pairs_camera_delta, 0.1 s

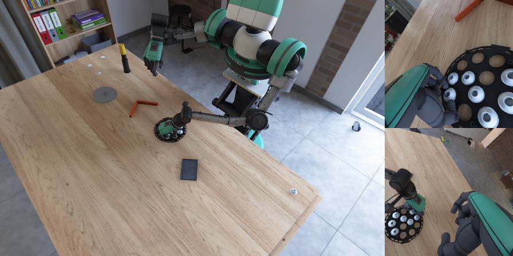R -157 -258 1128, -2 66 75, -26 72 -64, 26, tips 16 18 107, 17 76 108, 6 44 74, -10 40 66, -21 39 60. L -132 46 1291, -1 66 75, 99 10 -7, 14, tips 17 -27 107, 17 -67 107, 6 -45 64, -10 -42 58, -22 -41 52. Base. Camera 1774, 1 -66 -75

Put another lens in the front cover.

R: position x=+0 y=+0 z=+0 rotation rx=+0.0 ry=+0.2 rz=+0.0 grip=+1 thumb thumb_x=+0 thumb_y=-1 thumb_z=+0 middle middle_x=+0 middle_y=+0 middle_z=+0 little little_x=+0 little_y=+0 little_z=+0 | L: position x=+0 y=+1 z=+0 grip=-14 thumb thumb_x=+0 thumb_y=-4 thumb_z=-1 index index_x=+1 index_y=+4 index_z=-2 middle middle_x=+0 middle_y=+0 middle_z=+0 ring ring_x=+0 ring_y=+0 ring_z=+0 little little_x=+0 little_y=+0 little_z=+0 | base forward=+0 left=+0 turn_left=+0.0
